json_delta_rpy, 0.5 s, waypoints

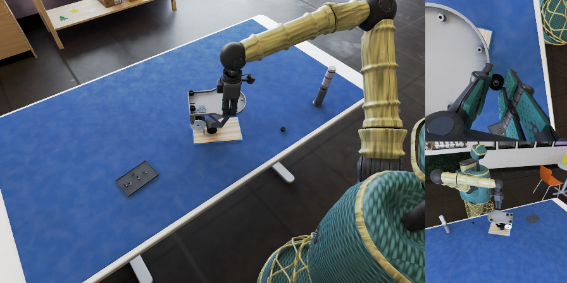R 616 -287 237, 1 2 -100, -42 91 1, 20. Base. Camera 395 410 981, 23 -57 -79, -92 -38 0

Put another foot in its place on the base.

{"arm": {"position": {"x": -29.4, "y": -54.5, "z": -18.7}, "rotation": {"roll": -0.5, "pitch": 0.4, "yaw": -0.1}, "grip": 0.10}}
